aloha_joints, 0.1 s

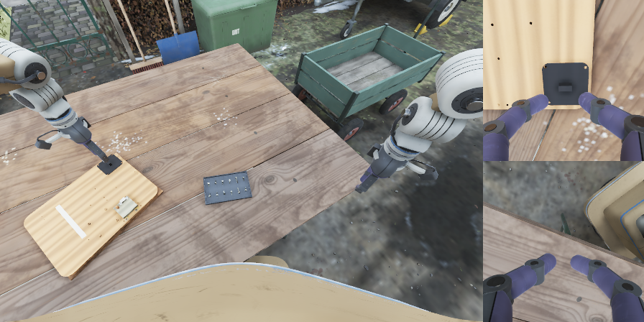R joints 108 47 -126 116 -64 0 16, 338 -325 116, 0 0 -100, -76 64 0, 14, tips 0 -16 146, 0 15 147. L joints 91 38 -119 54 -67 18 -17, 456 447 76, -4 -1 -100, 59 81 -3, 31, tips 0 24 146, 0 -24 147. Torso joints 511. Base. Head 0 57. Camera 91 0 606, 54 0 -84, 0 -100 0
[1.594, 0.670, -2.086, 0.946, -1.170, 0.313, -0.298, 0.25, 0.000, 0.024, 0.146, 0.000, -0.024, 0.147, 1.880, 0.817, -2.194, 2.032, -1.115, -0.001, 0.283, 0.11, 0.000, -0.016, 0.146, 0.000, 0.015, 0.147, 0.511, 0.000, 0.000, 0.000, -0.001, 0.994]

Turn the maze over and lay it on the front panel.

[1.606, 0.732, -2.058, 1.046, -1.173, 0.260, -0.257, 0.33, 0.000, 0.031, 0.146, 0.000, -0.030, 0.147, 1.880, 0.817, -2.194, 2.033, -1.115, -0.001, 0.284, 0.11, 0.000, -0.016, 0.146, 0.000, 0.014, 0.147, 0.511, 0.000, 0.000, 0.000, -0.002, 0.994]
